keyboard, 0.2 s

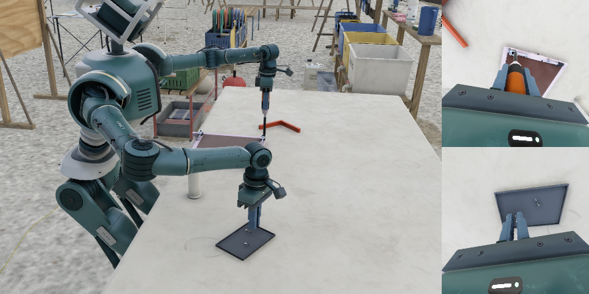R 98 696 1040, 0 100 1, -57 1 -82, 8. L 181 561 1663, -1 100 0, -15 0 -99, 30. Base. Camera 738, 0 41 91, 100 -1 0

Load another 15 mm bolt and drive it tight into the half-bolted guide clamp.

R> a3 f5 w3 L> r4 q1 x30
